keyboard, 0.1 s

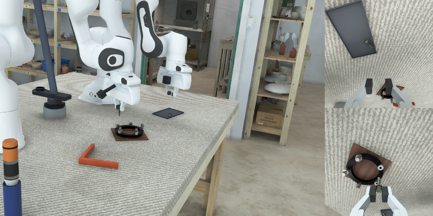R -139 416 1338, 0 100 1, -71 0 71, 10. L 79 396 1567, -3 100 -9, 65 -5 -76, 22. Camera 528, 3 29 96, 100 -9 0

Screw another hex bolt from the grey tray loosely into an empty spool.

R> a1 f6 q2 x5 L> d1 f8 w6 i1 q6
